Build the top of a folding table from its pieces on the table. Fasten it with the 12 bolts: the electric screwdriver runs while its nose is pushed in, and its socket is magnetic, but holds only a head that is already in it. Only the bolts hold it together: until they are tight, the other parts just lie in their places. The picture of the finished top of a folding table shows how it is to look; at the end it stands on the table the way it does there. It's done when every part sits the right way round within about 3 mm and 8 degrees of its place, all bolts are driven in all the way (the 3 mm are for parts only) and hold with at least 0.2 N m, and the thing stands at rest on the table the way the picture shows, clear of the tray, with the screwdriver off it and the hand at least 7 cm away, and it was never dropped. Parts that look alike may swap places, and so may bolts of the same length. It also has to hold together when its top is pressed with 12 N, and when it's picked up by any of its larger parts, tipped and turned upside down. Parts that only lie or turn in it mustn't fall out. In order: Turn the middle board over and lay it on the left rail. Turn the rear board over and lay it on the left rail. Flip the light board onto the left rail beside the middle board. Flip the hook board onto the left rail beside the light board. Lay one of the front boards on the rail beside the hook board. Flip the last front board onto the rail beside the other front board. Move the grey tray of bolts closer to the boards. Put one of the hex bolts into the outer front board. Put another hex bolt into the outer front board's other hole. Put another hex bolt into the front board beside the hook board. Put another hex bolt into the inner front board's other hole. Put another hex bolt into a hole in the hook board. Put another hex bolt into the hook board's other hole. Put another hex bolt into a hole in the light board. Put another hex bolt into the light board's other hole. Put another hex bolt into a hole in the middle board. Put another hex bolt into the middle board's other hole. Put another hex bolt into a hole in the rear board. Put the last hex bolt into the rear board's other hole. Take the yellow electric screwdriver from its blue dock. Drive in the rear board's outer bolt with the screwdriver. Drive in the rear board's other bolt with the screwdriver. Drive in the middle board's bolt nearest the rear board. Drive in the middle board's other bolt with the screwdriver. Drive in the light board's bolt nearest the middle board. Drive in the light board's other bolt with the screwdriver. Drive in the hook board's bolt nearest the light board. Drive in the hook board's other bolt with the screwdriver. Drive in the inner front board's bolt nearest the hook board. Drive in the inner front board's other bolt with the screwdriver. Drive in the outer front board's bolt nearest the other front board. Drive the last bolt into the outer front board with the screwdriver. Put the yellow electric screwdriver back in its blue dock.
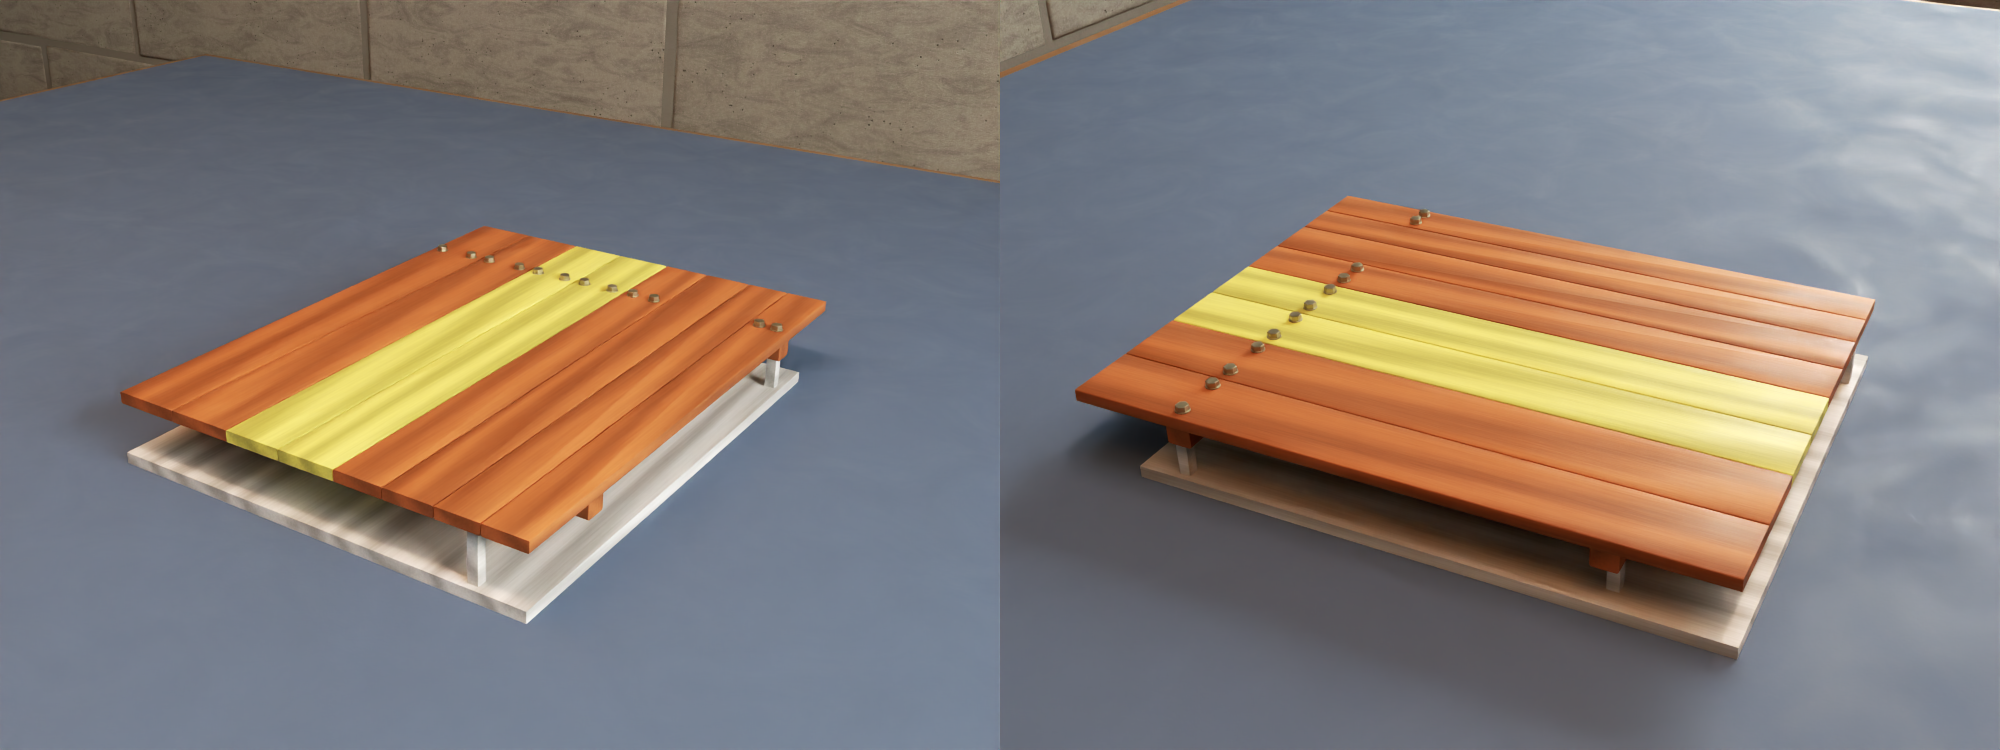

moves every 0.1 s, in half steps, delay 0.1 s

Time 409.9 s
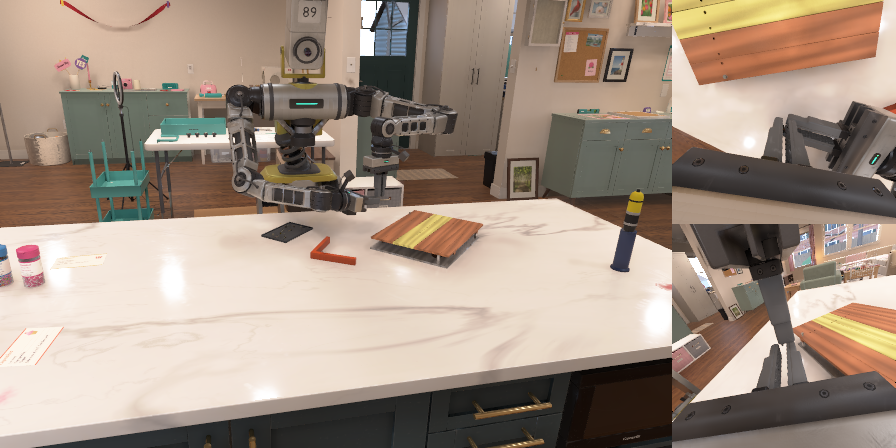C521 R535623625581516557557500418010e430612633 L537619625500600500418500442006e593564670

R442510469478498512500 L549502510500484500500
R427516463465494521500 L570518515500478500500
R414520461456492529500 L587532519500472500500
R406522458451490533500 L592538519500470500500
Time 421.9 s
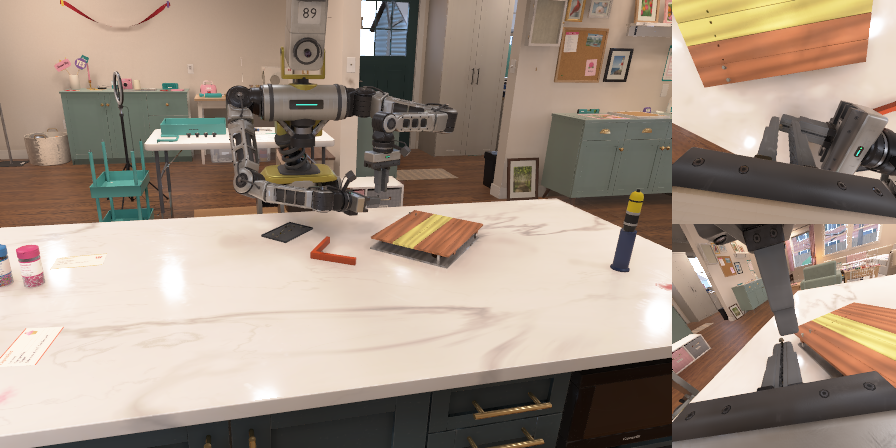C521 R537623626581515557557500418002e431613633 L538615623500600500418500443015e593563669

L497522508
L498522507
L500516503
L500508500
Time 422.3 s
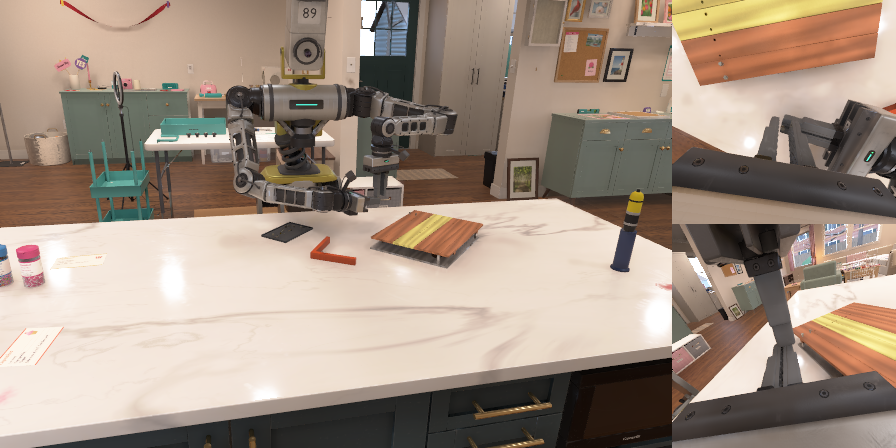C521 R537623626581515557557500418002e431613633 L537619625500600500418500443015e593565670

hold
L500502500500500500495
hold
R500498500 L500502500500500500490
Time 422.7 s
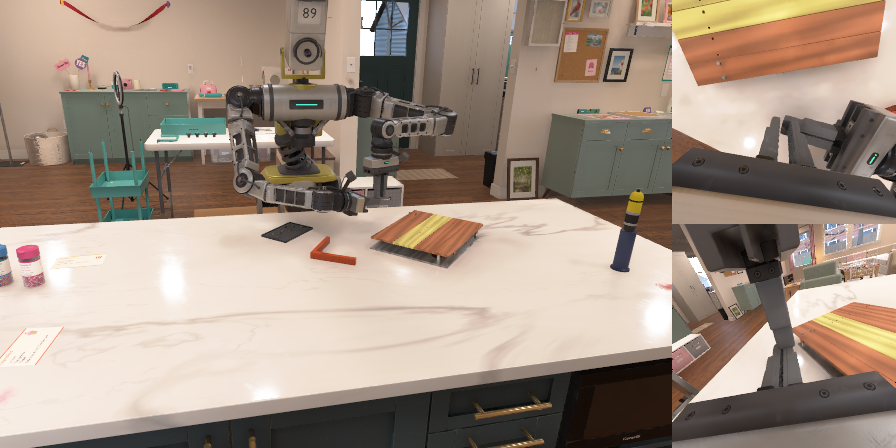C521 R537623626581516557557500418002e431613634 L537620625500600500418500443010e593565670

hold
hold
hold
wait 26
R500498500501500499514
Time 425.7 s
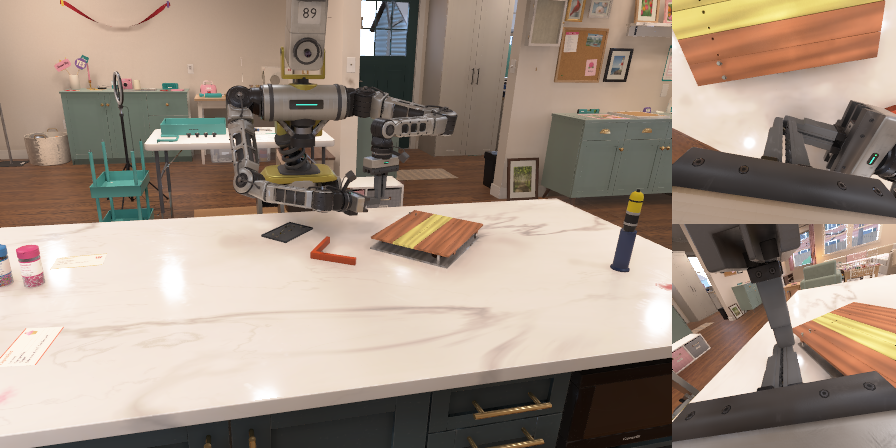C521 R537623626581516557557500418002e431613633 L537620625500600500418500443006e593565670

R500498500501500499508
hold
hold
R497500500 L501500499
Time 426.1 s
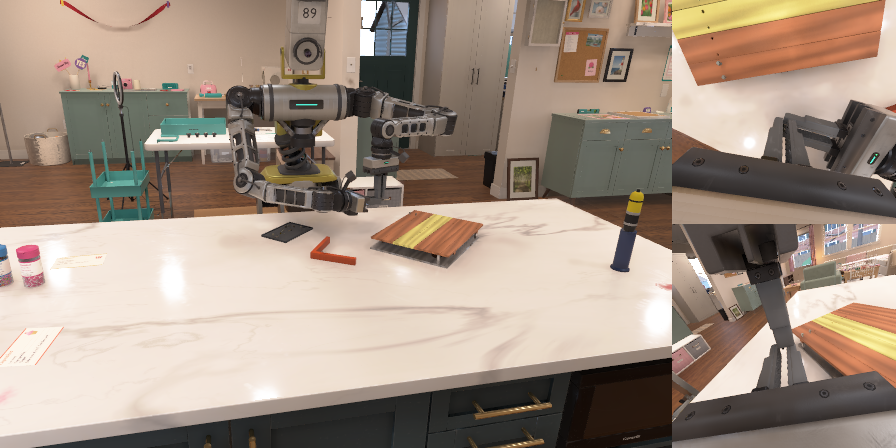C521 R537623626581515557557501418010e432613634 L537620625500600500418500443006e593565670

R490498495 L501496499
R478496487501500504500 L507490499500498500500
R460500479505504514500e468496494 L518488502500494500500
R446504479510506529500 L534492505500490500500
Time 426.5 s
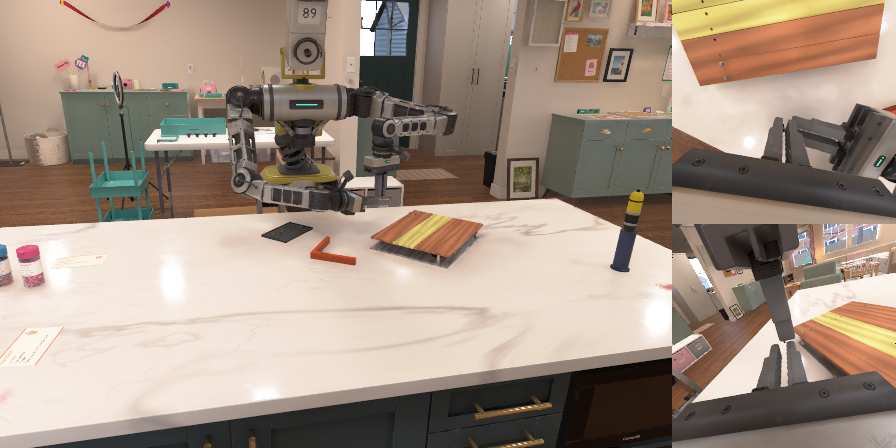C521 R534622624581517557557503418010e430613633 L538619624500600500419500442006e594565671

R433512482517510546500 L555506510500484500500
R426516486522516561500 L574520511500478500500
R421518487525524569500 L583528512500476500500
R420518489525528569500 L584532513500476500500
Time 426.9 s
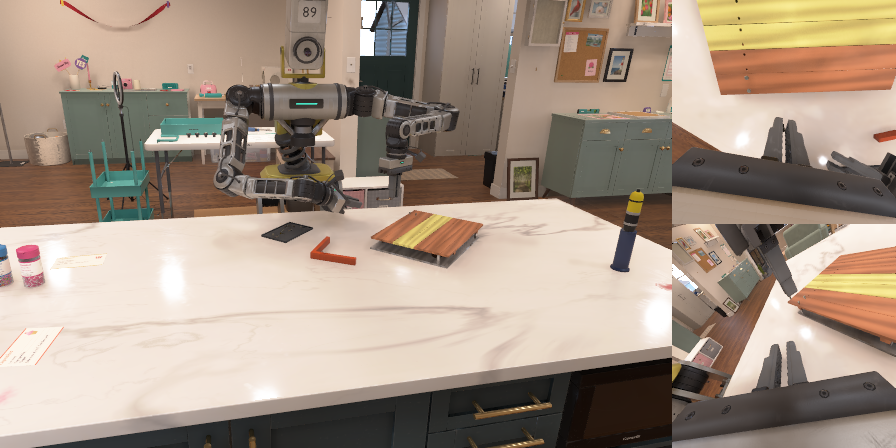C521 R519625621576538552542533415010e417610629 L551621626499600500427500432006e597563680

R419518487523534568500 L584534513500474500500
R419516487520538568500 L580534511499476499500
R420516489518542565500e451470485 L567532509499480499500
R417518488514546563500 L549530507501486499500
